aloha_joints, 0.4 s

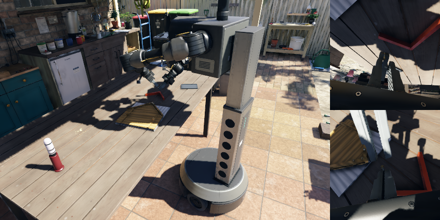R joints 64 22 -106 101 -12 -27 -106, 491 53 98, 33 69 -64, 90 -43 0, 2. L joints 73 26 -88 81 -64 17 30, 507 81 137, -25 -53 -81, 91 -42 0, 13. Torso joints 798. Base. Camera -474 1141 767, 56 -65 -51, -78 -63 -4
[1.267, 0.446, -1.542, 1.416, -1.117, 0.299, 0.518, 0.12, 1.113, 0.381, -1.843, 1.763, -0.202, -0.472, -1.855, 0.02, 0.798, 0.000, 0.000, 0.000]

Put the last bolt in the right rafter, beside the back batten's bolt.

[1.249, 0.437, -1.544, 1.413, -1.105, 0.288, 0.517, 0.12, 1.113, 0.381, -1.843, 1.763, -0.202, -0.472, -1.855, 0.00, 0.798, 0.000, 0.000, 0.000]
